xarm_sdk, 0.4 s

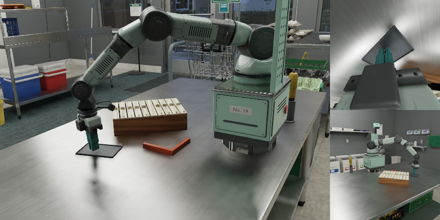R 469 343 27, -2 -7 -100, 95 -32 0, 6. Camera -332 1118 513, 51 -80 -31, -85 -53 -3
arm.set_servo_cartesian([469.3, 342.7, 27.1, 179.9, 4.3, 71.5])
arm.set_gripper_position(56)

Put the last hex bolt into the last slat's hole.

arm.set_servo_cartesian([475.1, 339.5, 26.9, 180.0, 4.2, 101.8])
arm.set_gripper_position(1)
